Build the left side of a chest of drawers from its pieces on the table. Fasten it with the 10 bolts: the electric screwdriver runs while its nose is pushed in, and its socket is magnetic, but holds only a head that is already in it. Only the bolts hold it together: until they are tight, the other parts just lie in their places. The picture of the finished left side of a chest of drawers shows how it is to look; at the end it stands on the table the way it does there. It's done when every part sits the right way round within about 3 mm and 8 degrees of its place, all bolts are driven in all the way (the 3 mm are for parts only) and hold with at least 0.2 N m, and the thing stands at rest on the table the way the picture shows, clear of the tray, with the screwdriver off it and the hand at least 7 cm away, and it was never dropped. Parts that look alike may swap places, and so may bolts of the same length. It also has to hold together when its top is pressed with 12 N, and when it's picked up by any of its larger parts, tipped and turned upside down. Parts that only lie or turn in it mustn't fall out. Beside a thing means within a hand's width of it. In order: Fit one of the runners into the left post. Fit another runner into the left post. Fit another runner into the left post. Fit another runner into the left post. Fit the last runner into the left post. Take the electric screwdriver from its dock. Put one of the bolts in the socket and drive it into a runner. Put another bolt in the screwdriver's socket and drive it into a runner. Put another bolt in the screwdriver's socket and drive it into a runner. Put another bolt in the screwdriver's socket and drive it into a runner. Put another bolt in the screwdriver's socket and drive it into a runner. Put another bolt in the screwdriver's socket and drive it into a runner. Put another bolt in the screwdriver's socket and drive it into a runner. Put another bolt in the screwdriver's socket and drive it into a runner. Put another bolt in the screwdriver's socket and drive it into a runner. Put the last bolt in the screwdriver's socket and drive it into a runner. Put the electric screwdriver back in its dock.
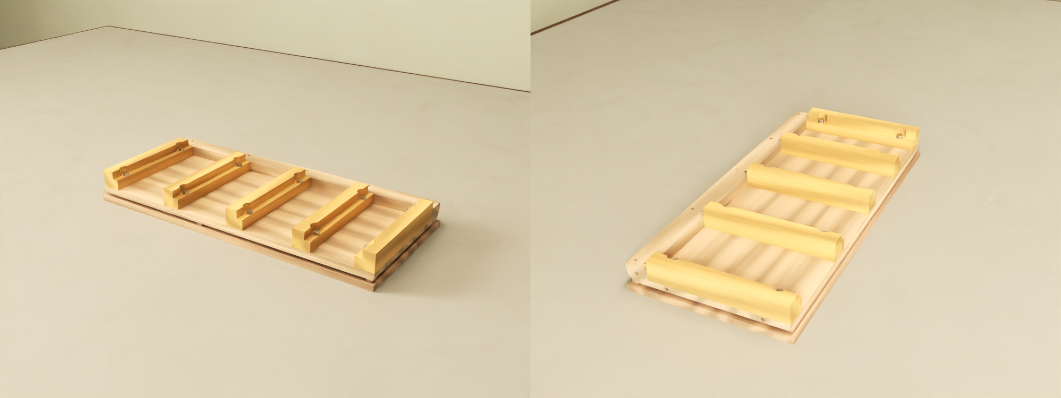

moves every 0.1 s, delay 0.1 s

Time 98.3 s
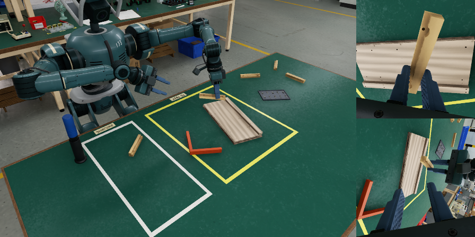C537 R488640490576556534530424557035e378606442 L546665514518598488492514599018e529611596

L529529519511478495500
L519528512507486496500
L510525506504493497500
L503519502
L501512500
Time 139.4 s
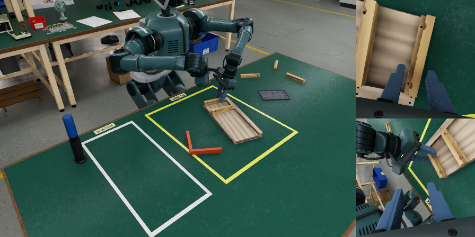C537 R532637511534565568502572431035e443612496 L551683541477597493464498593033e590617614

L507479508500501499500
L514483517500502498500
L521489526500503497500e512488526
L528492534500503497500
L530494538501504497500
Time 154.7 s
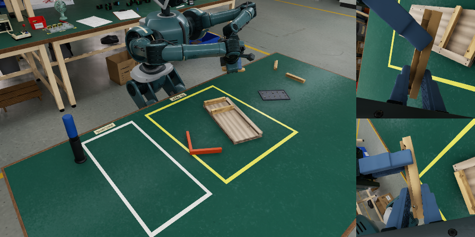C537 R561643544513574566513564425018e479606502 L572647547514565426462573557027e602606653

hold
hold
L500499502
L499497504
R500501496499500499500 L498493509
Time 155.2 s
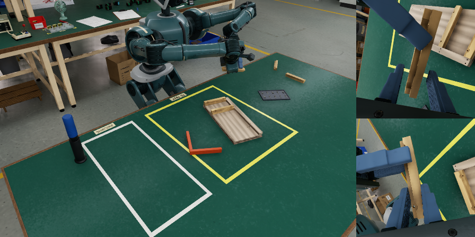C537 R561643544513574566513564425018e479606502 L572646547514565426462573557036e602606653

R500502491498500498500 L497489514501500500506
R501505480495500496500 L498487518
R503508468493500493500 L501487521501499501500
R504511459491499491500 L509492526504497503500
R505513453489499490500 L518499530507496504500
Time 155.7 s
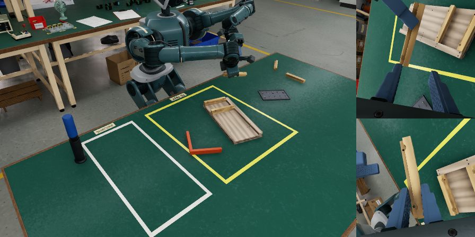C537 R562647530520579558520555419018e476607501 L572640558514568428459570558042e601604664

R505516450488499490500 L526506533509495506500e496503531
R503518449488499490500 L533511535511493507500
R503520449487499490500 L535513535512492506500
R505521450487499491500 L535513535513491506500
R506522449487499491500 L536514536513491506500
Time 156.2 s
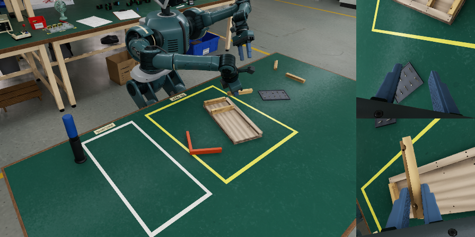C537 R563656505533585541529532410018e472611499 L588644575514581443446554564042e599606678

R506523449487499491500 L537516537512491506500
R505525448486499492500 L536517538512491505500
R505526450486498493500 L535516538512490504500e494504514
R504526457488499494500e507512502 L535515538513490504500
R503526467491499495500 L535515537513490504500
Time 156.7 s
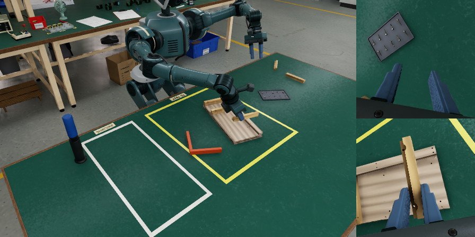C537 R566672475546587519535502406018e475620499 L610654597513594469428531563042e596612689

R502525478493499496500 L536516537512490503500
R500524489 L535517537512490503500e499501503
R499518496 L535518537513490502500
R500511499 L536517537513490501500
R500506500 L536518539513489501500
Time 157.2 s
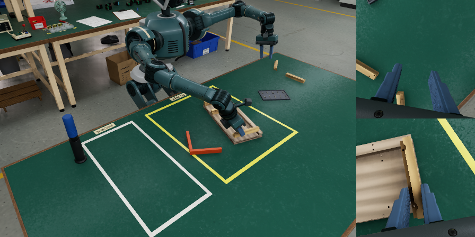C537 R566683468548586514536495407018e477625499 L630663617511599494416513553042e596614690

L537517539512489501500
L536517539512490501500
L534518538513490500500e504499490
L530519533512491499500
L527520528509493499500
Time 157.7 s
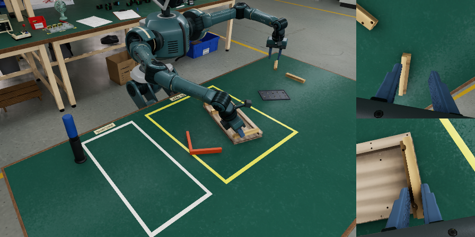C537 R566683468548586514536495407018e476626499 L649673638508598519407501537042e598615686

L519521520506495499500
L511520511504497499500
L505515504502499499500
L502510501
L500506501
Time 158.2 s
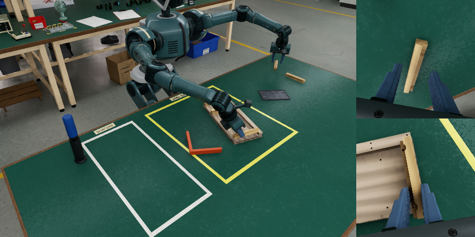C537 R566683468548586514536495407018e476626499 L655682644508596526405499532042e599618683

L500502500
hold
hold
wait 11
R500501500
R501503500502500502500
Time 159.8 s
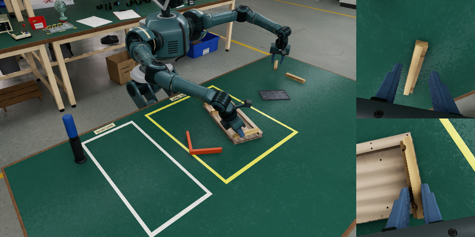C537 R566683468548586514536495407018e476626499 L655683644508596526405500532042e599618683

R501505500504500502500
R501505501
R501505501
R502504501
R502503501
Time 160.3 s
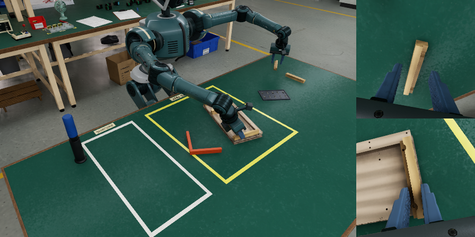C537 R566686469547587517536499407018e480627500 L655683644508596526405500532042e599618683

R502502501
hold
R501502501
R501502501
R501503500
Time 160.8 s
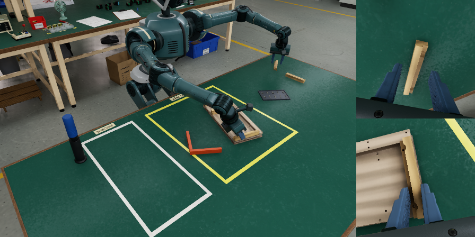C537 R567687469547587517536499407018e480628501 L655683644508596526405500532042e599618683

R501503500
R500503501
R500502501
hold
hold
hold
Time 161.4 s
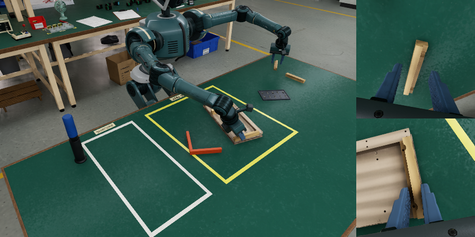C537 R567687469547587517536499407018e481629501 L655683644508596526405500532042e599618683

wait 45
R500501501
R500501501500500501515
hold
R500500500
hold
L500501500
R500497500 L500504500
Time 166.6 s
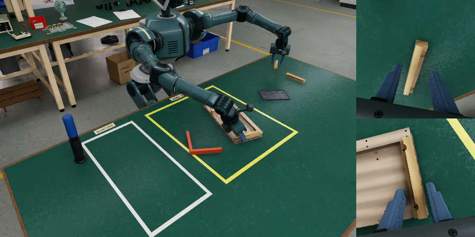C537 R567687469546587517536499407033e481628501 L655683644508596526405500532042e599618683

R500494500 L501508500
R499488500 L500512500
R499481501500500499511 L499515501
R500476505498497499500 L500513500
R501475511496492499500 L500509500500499500460
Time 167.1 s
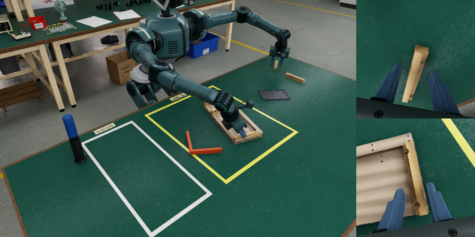C537 R567682469547587517536499407033e479626500 L655688644508596526405500532042e600619683

R502475522493486497500 L500505500500499500460
R503475533490481495500 L500501500500500500460
R504476540488476494500
R505478544487473494500
R506480546486473494500e494485500
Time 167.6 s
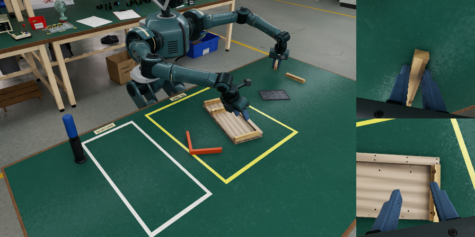C537 R568668483547586517561482423044e472618498 L655690644508596526405499531018e600620682

R505480546486473494500
R505480546486472494500
R506481546487472494500
R506481546487473494500
R505481546486473493500
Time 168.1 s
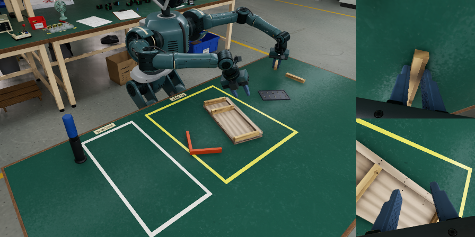C537 R572657508548586519586458472044e471611499 L655690644508596526405499531018e600620682

R504481546486472493500
R504482546486472493500e511487507
R505484545486473493500
R505485545486473493500
R505486546487473493500
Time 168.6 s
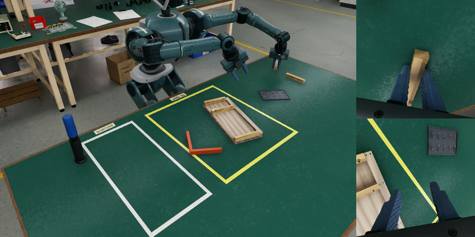C537 R575647533549585520579447531044e476604502 L655690644508596526405499531018e600620682

R505487546487473493500
R505487544486473493500
R504488542486474493500e519487515
R504490539488477494500
R504492535490480494500
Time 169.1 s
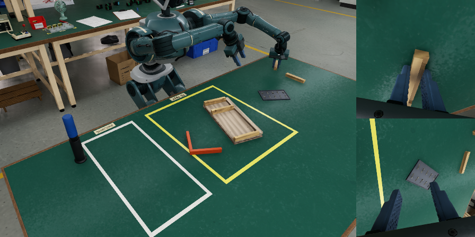C537 R578640558548585523543455578044e487599509 L655690644508596526405499531018e600620682

R502494524493486496500
R501496514496492498500
R501498506498497499500
hold
hold
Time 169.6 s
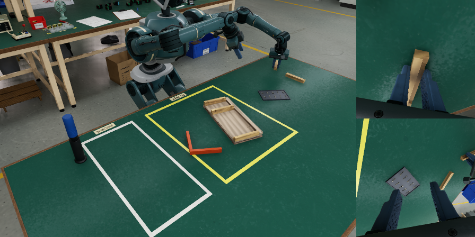C537 R580637569548584523521463591044e492596514 L655690644508596526405499531018e600620682

hold
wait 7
L500497499
L500492499
L500485499
L499478499499500500500
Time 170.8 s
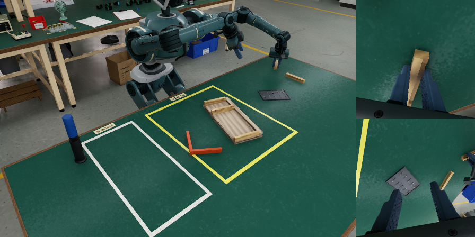C537 R580637569548584523521463591044e492596514 L655688644508596526405499531018e600619682

L494474494497498501500
L488473486494495502500
L480474475489492504500
L474475466485489506500
L470476462483488508500
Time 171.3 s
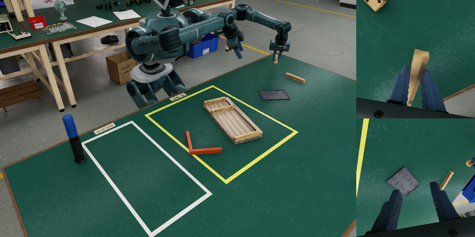C537 R580637569548584523521463591044e492596514 L650675637504599516403500525018e598616685

L468477460483487509500
L466478458483486510500e498496504
L465478456482486511500
L466478457482487511500
L467479457483487512500
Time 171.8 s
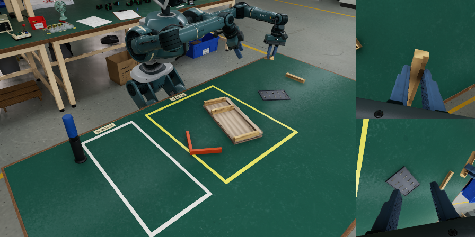C537 R580637569548584523521463591044e492596514 L632662615487598483401487502018e597614687

L467480457484488514500
L467482458484488514500e500500500
L467483457484488515500
L467482458484489516500
L466483458485490517500
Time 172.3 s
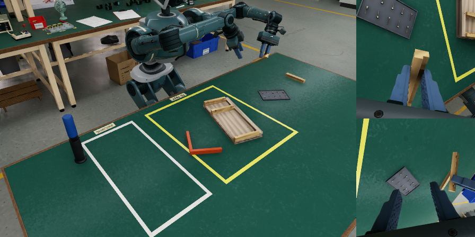C537 R580637569548584523521463591044e492596514 L612650590470580448411457486018e598615687

L466484459485490517500
L469485463486491516500e502502495
L474487468489493514500
L482490475492495510500
L489495484495497506500
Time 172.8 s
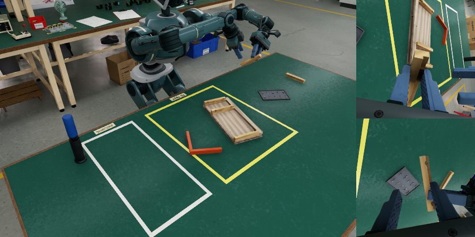C537 R580637569548584523521463591044e492596514 L596641571460555426430430486018e599617684

L495498493497499503500
L499500498
hold
hold
hold
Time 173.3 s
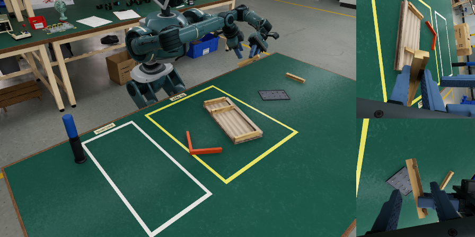C537 R580637569548584523521463591044e492596514 L594641568459550424433427488018e599617683

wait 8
R502503500
R505508502
R508514504
R510519505
R510520505
R509517505
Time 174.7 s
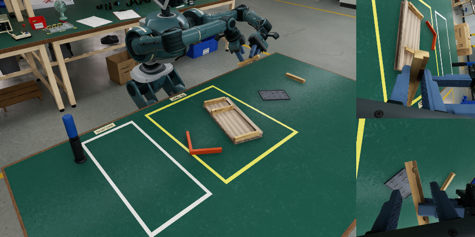C537 R583643571548584523521463591044e496599515 L594641568459551424433427488018e599617683

R508514505500500499500
R506511503
R503507501
R501502500
hold
